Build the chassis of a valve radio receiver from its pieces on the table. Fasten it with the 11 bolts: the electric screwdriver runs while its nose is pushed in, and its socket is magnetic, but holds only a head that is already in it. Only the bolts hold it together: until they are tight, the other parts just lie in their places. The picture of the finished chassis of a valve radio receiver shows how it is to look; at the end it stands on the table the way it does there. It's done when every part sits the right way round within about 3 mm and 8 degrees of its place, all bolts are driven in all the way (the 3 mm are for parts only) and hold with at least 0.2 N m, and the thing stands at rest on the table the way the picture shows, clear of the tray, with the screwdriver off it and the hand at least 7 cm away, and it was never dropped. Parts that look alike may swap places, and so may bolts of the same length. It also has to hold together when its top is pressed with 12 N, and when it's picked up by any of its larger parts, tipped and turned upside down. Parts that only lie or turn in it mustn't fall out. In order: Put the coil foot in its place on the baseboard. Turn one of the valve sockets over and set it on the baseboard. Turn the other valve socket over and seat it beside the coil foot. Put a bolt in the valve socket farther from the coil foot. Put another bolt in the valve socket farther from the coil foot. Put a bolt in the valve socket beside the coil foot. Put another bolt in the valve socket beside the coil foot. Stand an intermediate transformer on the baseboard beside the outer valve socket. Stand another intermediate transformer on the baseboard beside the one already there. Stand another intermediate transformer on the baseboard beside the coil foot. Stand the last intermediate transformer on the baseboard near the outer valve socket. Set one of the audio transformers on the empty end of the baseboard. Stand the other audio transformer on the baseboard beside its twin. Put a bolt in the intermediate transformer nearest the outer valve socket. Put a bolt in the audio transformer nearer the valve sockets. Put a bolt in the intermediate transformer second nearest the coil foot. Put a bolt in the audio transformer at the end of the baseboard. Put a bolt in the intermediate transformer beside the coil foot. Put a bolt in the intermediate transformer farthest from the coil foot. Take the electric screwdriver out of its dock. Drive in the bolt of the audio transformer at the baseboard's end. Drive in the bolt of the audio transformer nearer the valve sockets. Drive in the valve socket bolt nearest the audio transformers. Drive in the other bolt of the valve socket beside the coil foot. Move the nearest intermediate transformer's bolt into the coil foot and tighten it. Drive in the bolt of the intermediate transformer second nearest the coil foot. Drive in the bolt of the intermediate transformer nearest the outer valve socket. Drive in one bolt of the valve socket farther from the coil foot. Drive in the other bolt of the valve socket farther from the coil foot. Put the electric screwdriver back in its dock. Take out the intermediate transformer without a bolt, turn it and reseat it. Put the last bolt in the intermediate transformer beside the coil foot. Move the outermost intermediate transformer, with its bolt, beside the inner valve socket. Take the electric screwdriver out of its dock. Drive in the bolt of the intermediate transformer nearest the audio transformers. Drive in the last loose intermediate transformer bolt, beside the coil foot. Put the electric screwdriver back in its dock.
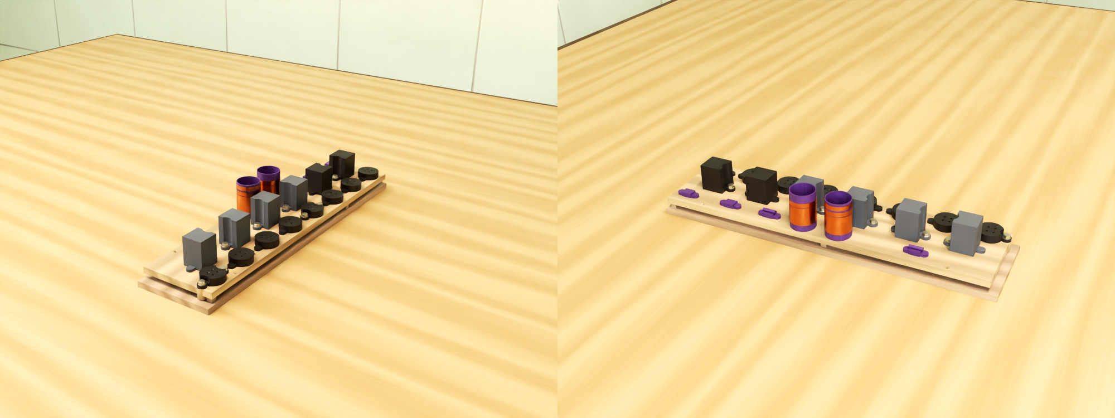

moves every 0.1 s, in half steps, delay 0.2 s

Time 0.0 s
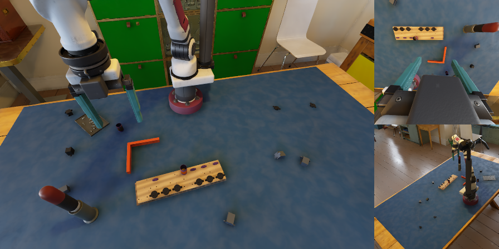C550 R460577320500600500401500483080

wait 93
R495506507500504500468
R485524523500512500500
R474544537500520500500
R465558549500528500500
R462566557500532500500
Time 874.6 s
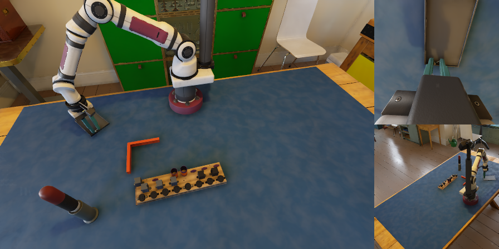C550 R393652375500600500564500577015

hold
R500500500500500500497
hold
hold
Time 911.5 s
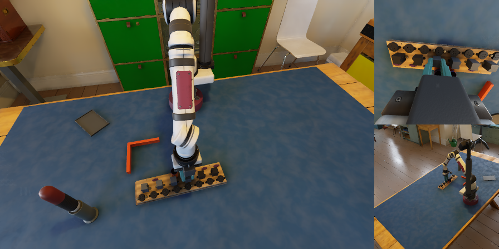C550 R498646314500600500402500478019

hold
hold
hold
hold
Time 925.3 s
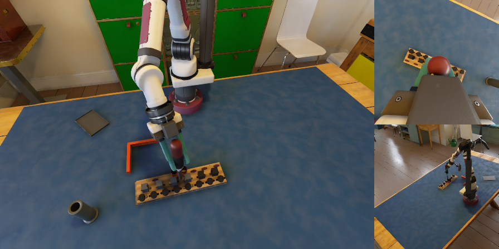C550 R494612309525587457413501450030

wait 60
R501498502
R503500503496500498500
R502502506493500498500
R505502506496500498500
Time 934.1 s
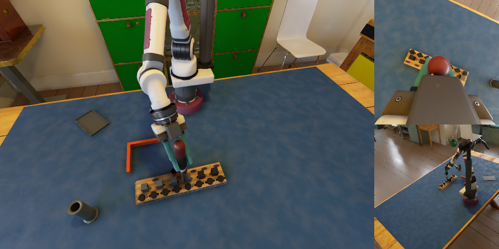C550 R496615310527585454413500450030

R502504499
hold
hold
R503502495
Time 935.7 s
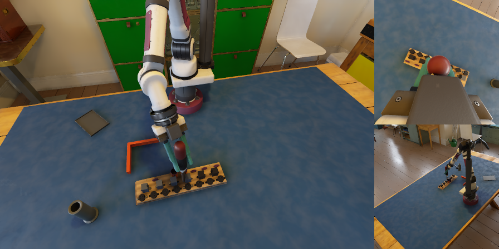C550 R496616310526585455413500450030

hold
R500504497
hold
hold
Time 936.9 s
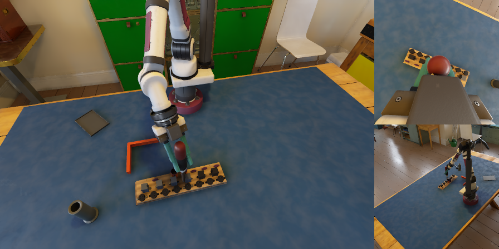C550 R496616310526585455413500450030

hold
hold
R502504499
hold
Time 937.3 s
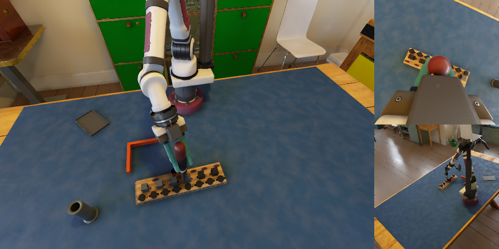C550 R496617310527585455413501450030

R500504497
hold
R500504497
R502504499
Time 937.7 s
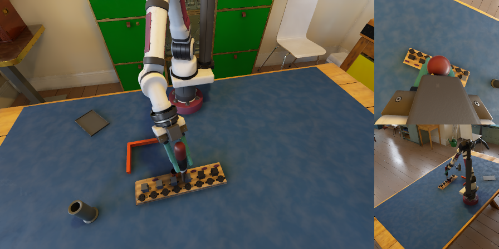C550 R496617310526585455413501450030

hold
hold
R500504497
hold
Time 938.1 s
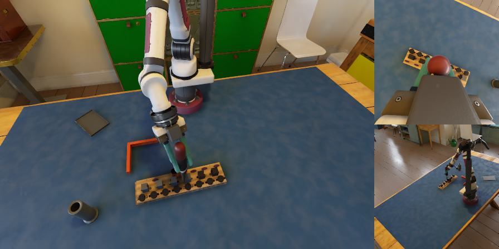C550 R496617310526585455413500450030

R500504497
hold
hold
R502504499
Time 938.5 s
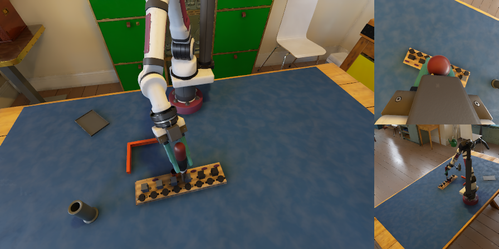C550 R496617310527585455413501450030

hold
hold
hold
R500500497
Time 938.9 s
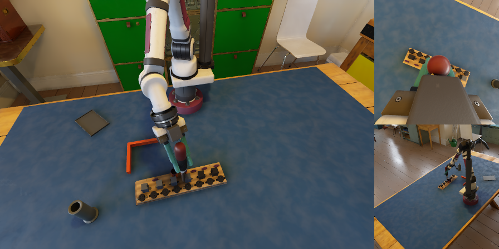C550 R496617310526585455413500450030

R500496497
hold
hold
hold
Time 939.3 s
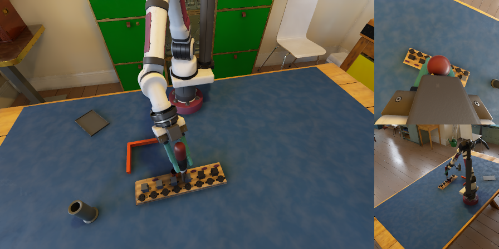C550 R496617310527585455413501450030

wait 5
R499500498499500498500
R496500498497500497500
R489502496500500490500
R479502494503500482500
R472504492504502476500
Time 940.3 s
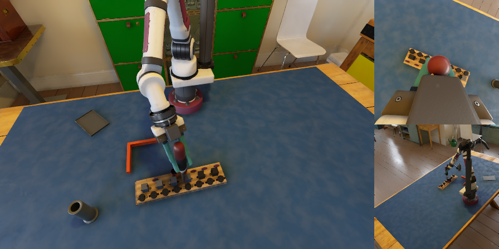C550 R495617310530584456414504450030

R468506490506502472500
R467508488506502472500
R467510491506502472500
R471508493504502476500
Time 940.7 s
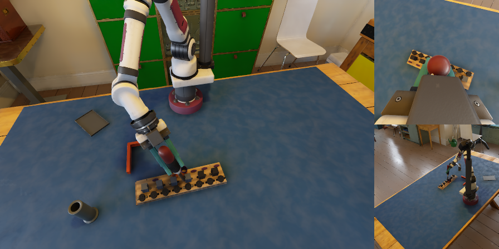C550 R490617308545579460416522450030

R481506495502502483500
R489502496501502492500
R495498497
R497494497
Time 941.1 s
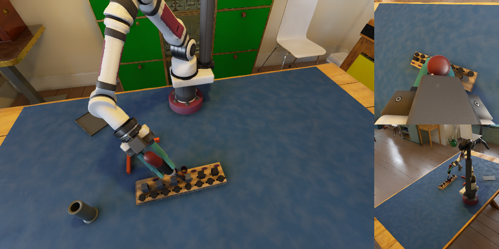C550 R484618307558572462421538452030

R497488500
R496472501
R492450499
R492442499498500510500
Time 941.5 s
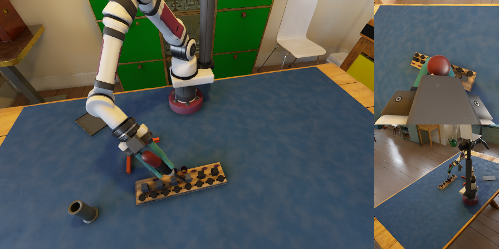C550 R484616307558572461421538452030

R496446498495500522500
R502462499493500532500
R502480499492498535500
R500500497493498532500
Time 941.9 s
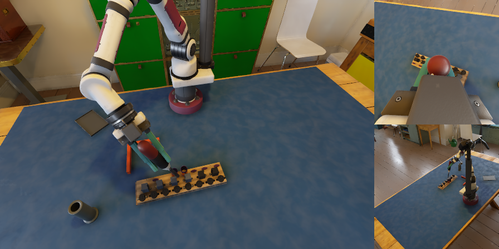C550 R482605307549577459417527451030

R500518497493500532500
R500530500495500525500
R500538500497500513500
R500532500
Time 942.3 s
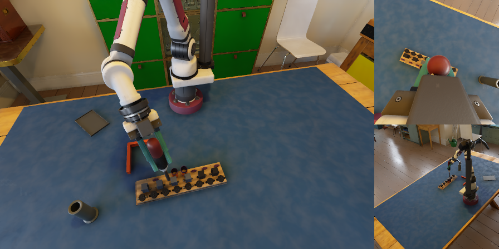C550 R483607306529584455414503450030

R498514501
R498502501
hold
hold
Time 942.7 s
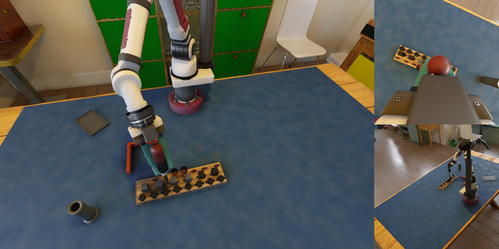C550 R483612306527585455413500450030

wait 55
R501498502
R505500503
R507502505
R507504505
R505502503
R504502502
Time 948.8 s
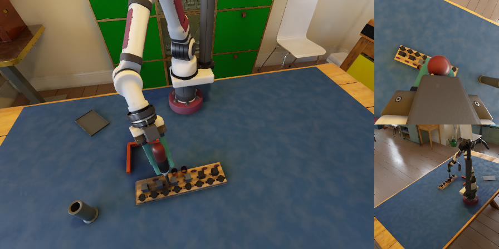C550 R483613307527585455413500450030

R503502500
R502504499
R500504500
R496504501
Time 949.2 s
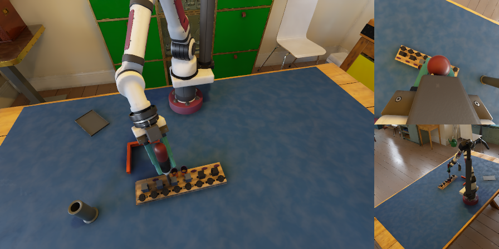C550 R484614307527585455413500450030

R497502500
R500502497
R502500499
R504500502
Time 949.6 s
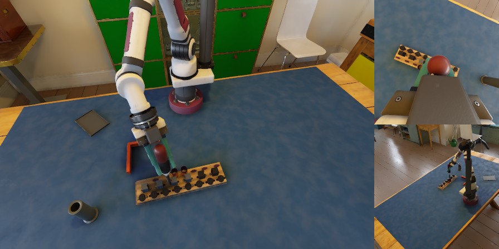C550 R484615307527585455413501450030

R503500503
R498500504
R496500501
R496500498
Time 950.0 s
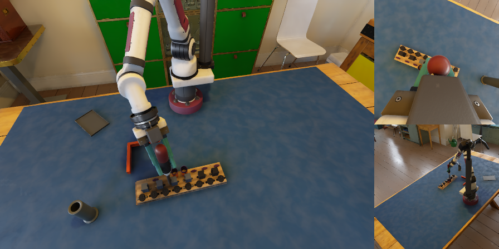C550 R485615307526585455413500450030

R497498497
R502496499
R504496499
R503498500
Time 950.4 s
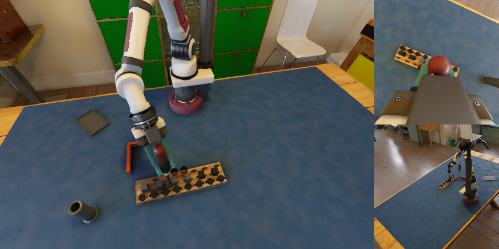C550 R484615307527585455413501450030

R501502502
R501504502
R500504500
R502506499
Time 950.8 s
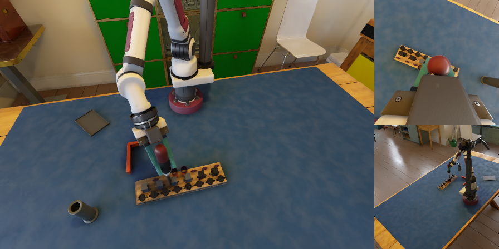C550 R484615307527585455413500450030

R502506499
R500506500
hold
hold
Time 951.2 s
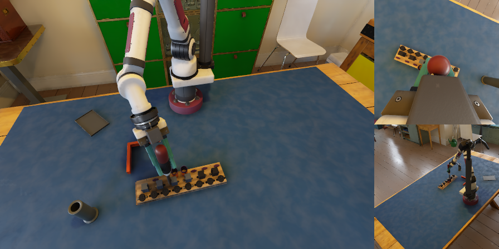C550 R484615307526585455413500450030

hold
R499498498499500498500
R499498498
hold
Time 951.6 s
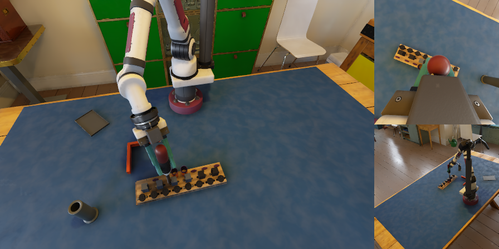C550 R484615307526586455413501450030

hold
hold
hold
hold
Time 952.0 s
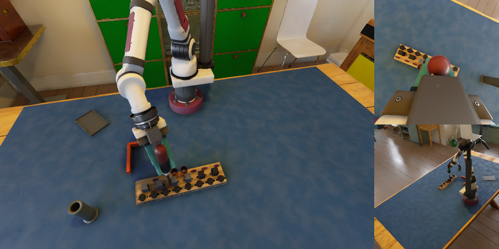C550 R484615307526586455413500450030

R502502499499500498500
R504498499497500497500
R504498499497500497500
hold
R502498499
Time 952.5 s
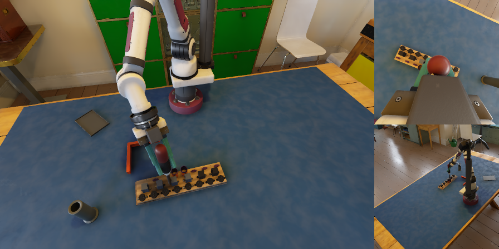C550 R485615307527585454413500450030

hold
hold
hold
hold
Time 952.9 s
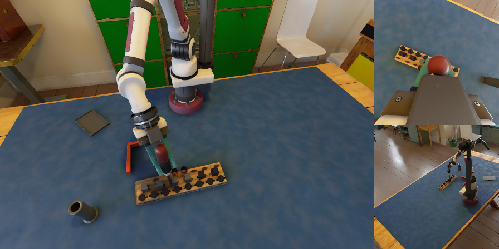C550 R485615307527585454413500450030

hold
R500498500
R498496501500500500500
R498494501
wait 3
